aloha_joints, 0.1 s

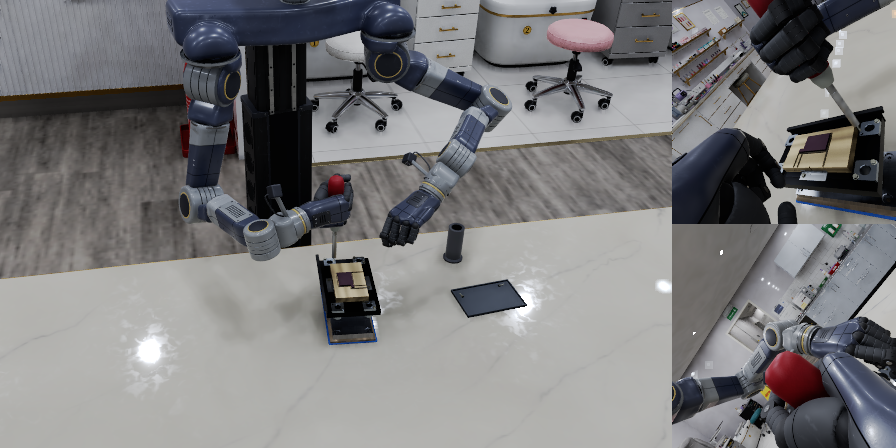R joints 48 12 -58 94 109 -91 10, 305 13 273, -77 63 11, 64 77 8, 0, tips 35 62 103, 20 36 71, 6 36 68, -9 32 63, -22 31 60. L joints 69 61 -100 108 90 -44 -39, 420 90 152, 11 -27 -96, -36 89 -29, 6, tips 18 -32 106, 18 -62 108, 7 -44 74, -10 -40 66, -21 -39 60. Torso joints 590. Base. Camera 1620 -558 1149, -76 32 -57, 38 93 2
[1.207, 1.060, -1.751, 1.889, 1.568, -0.764, -0.689, 0.06, 0.018, -0.032, 0.106, 0.018, -0.062, 0.108, 0.007, -0.044, 0.074, -0.010, -0.040, 0.066, -0.021, -0.039, 0.060, 0.844, 0.217, -1.016, 1.637, 1.898, -1.591, 0.178, 0.00, 0.035, 0.062, 0.103, 0.020, 0.036, 0.071, 0.006, 0.036, 0.068, -0.009, 0.032, 0.063, -0.022, 0.031, 0.060, 0.590, 0.000, 0.000, 0.000]

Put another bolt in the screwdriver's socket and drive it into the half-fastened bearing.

[1.208, 1.060, -1.751, 1.889, 1.567, -0.763, -0.689, 0.06, 0.018, -0.031, 0.107, 0.018, -0.062, 0.108, 0.007, -0.044, 0.074, -0.010, -0.040, 0.066, -0.021, -0.039, 0.060, 0.842, 0.216, -1.017, 1.633, 1.892, -1.591, 0.169, 0.00, 0.034, 0.065, 0.102, 0.022, 0.045, 0.055, 0.005, 0.045, 0.057, -0.010, 0.044, 0.054, -0.021, 0.040, 0.049, 0.590, 0.000, 0.000, 0.000]
